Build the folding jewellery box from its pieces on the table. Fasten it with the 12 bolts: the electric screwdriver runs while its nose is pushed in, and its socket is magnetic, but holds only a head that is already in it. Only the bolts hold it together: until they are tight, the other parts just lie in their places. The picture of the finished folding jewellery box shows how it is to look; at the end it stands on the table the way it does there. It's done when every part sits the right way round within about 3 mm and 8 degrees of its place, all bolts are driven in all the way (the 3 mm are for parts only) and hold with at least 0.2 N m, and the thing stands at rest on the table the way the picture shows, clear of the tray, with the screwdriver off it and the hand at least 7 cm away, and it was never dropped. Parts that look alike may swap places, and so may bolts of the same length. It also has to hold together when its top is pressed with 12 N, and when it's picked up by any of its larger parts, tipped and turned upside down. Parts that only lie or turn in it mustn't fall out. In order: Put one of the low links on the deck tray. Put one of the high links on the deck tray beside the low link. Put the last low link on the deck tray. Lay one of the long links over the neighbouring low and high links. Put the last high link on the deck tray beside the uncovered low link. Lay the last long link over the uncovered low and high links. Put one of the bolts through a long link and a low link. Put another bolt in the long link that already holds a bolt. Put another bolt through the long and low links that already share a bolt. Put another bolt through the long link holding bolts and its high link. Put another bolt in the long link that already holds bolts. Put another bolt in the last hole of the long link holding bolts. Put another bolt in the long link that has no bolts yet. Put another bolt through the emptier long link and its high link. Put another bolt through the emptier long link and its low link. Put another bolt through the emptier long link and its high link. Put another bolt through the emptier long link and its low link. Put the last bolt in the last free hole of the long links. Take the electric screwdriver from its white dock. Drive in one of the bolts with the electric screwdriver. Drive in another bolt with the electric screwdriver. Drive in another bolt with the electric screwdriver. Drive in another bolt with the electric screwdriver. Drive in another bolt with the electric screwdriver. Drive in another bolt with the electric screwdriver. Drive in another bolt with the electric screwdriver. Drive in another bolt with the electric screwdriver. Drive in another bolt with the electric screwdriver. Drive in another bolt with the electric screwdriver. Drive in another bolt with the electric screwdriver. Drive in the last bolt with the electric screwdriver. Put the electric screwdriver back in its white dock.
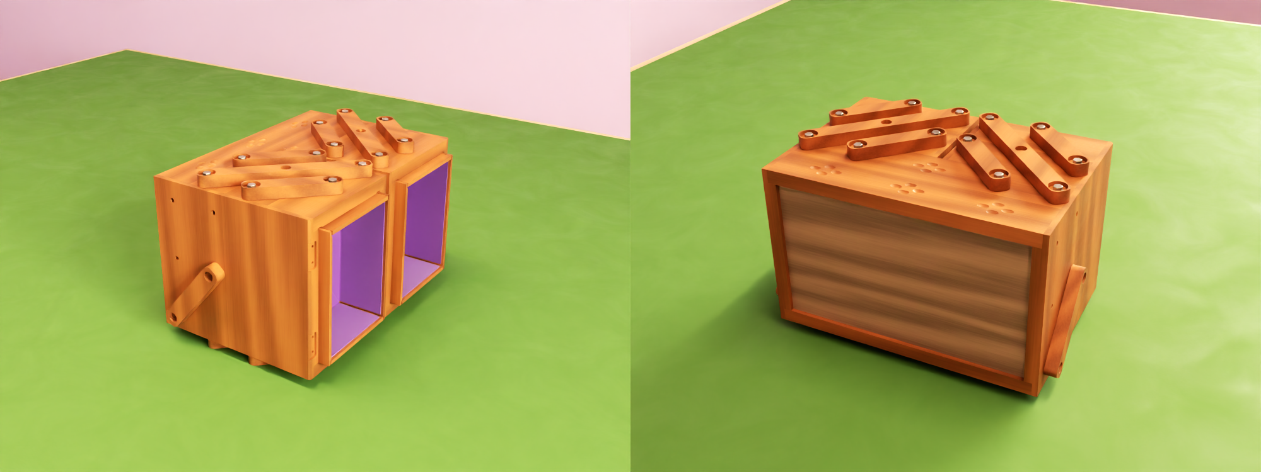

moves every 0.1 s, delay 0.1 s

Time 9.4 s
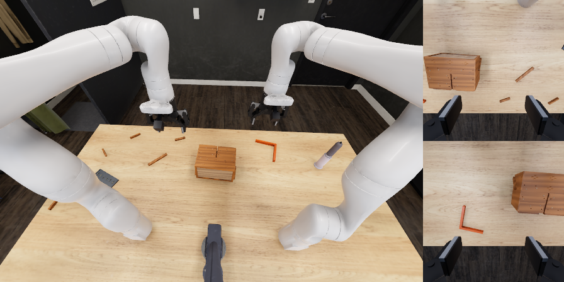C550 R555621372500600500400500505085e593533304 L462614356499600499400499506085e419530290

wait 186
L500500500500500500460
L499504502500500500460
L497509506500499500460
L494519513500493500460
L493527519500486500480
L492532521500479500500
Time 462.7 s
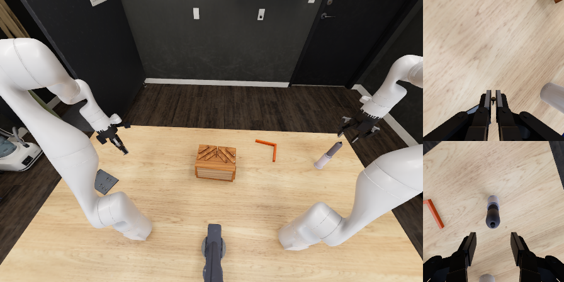C550 R656643372500600500584500446050e619539307 L397663370532593480555465425006e404540333

L557491507501513484500
L558493505502512484500
L559496504503512484500
L558497505503512484500
L556497506504512484500
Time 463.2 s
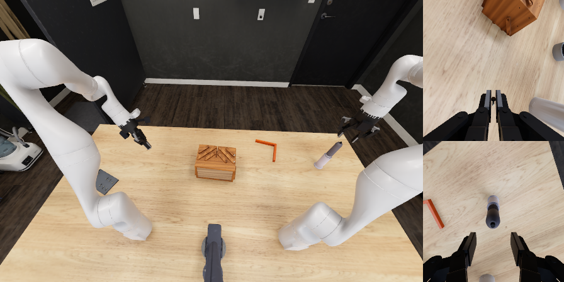C550 R657643372500600500584500446050e619539307 L428659373551582473525456414006e404542338

L555499507505511483500
L555500507505510483500e500512520
L555501506505510483500
L555500506506510484500
L556500505507509483500
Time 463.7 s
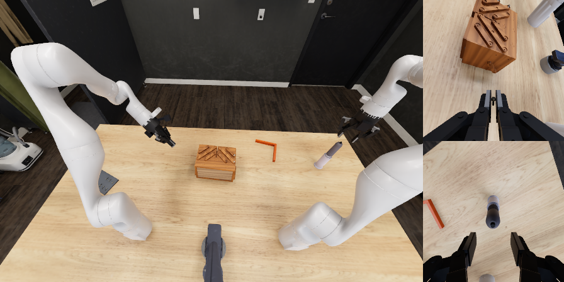C550 R656643372500600500584500446050e619539307 L457659376566567467494461408006e404549349

L556499504507508483500
L553500504507507483500
L552500505508507483500
L554500505508507483500
L555500503508505484500e507524526
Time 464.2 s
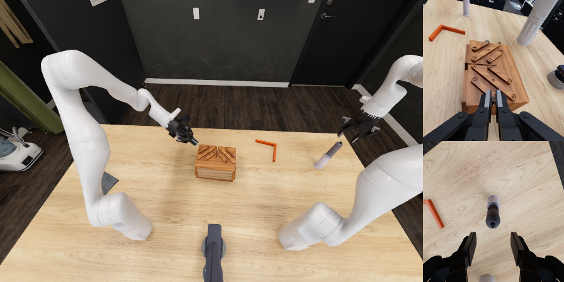C550 R657643372500600500584500446050e619539307 L485659378579550463470479407006e404559362

L554501500507504486500
L552501498506503488500
L548501498504502492500
L540504498502500495500
L530508498
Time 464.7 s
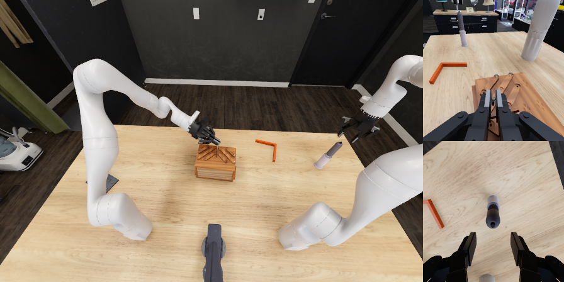C550 R657643372500600500584500446050e619539307 L512659378585537461460495408006e411569372

L518511500501499499500
L508511501
L502509501
hold
hold
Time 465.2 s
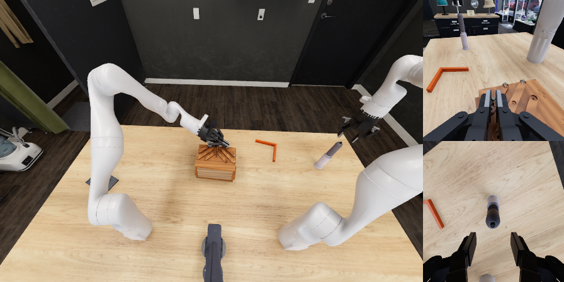C550 R657643372500600500584500446050e619539307 L519664378586535462461497408006e413573375

hold
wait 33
L500501501
L500503502
L499505502
L500505501
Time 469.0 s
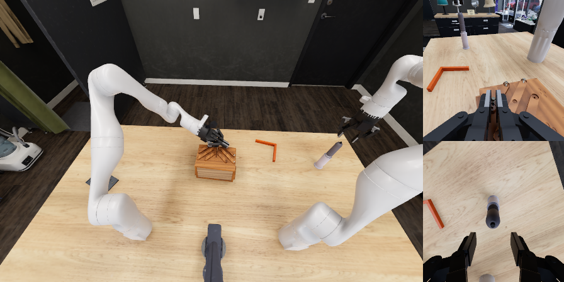C550 R657643372500600500584500446050e619539307 L519664378586536463461497408006e413574376

L500504501
L501503501
L501502500
L502502499
hold
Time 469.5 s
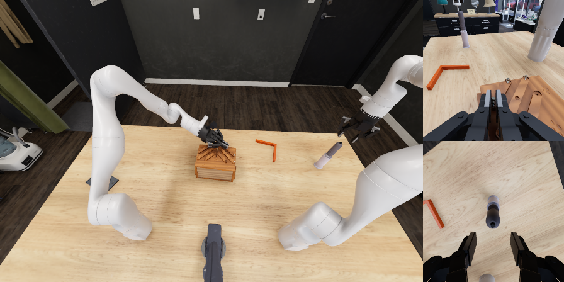C550 R657643372500600500584500446050e619539307 L519666379586536462461497408006e413575377

L501502499
L501503500
hold
L500504500
hold
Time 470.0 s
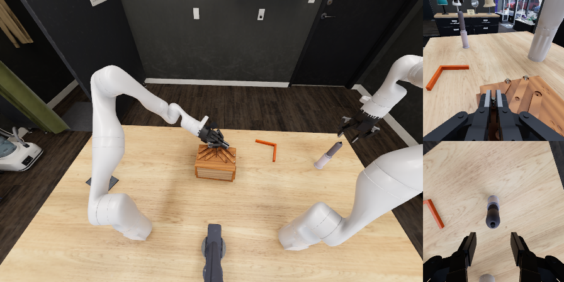C550 R657643372500600500584500446050e619539307 L519666378586535462461496408006e413576377

hold
hold
hold
hold
hold
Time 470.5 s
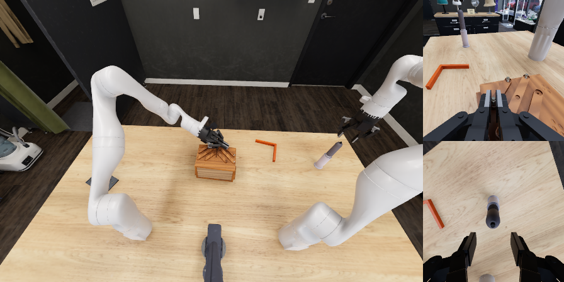C550 R657643372500600500584500446050e619539307 L519667379586536463461496408006e413576377

hold
L501500500500500500514
L501500500500500500504
hold
hold
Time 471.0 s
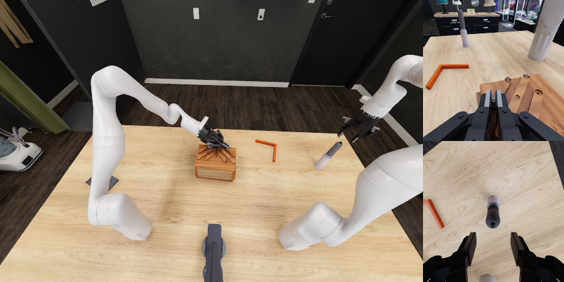C550 R657643372500600500584500446050e619539307 L519667378586536462461496408015e414576377

hold
hold
hold
hold
hold
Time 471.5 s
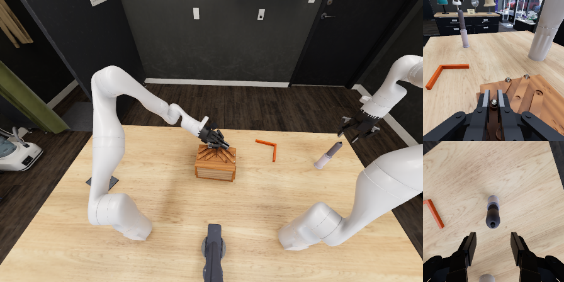C550 R657643372500600500584500446050e619539307 L519667379586536463461496408010e414576377

hold
hold
hold
hold
hold
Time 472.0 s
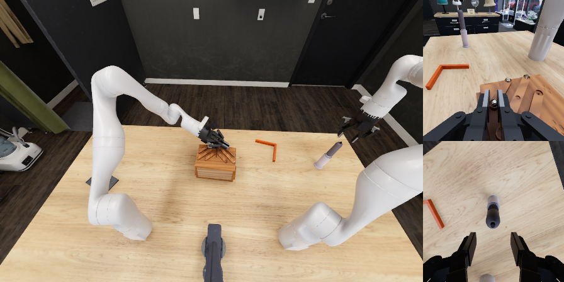C550 R657643372500600500584500446050e619539307 L519667379586536463461496408010e414576377

hold
hold
hold
hold
hold
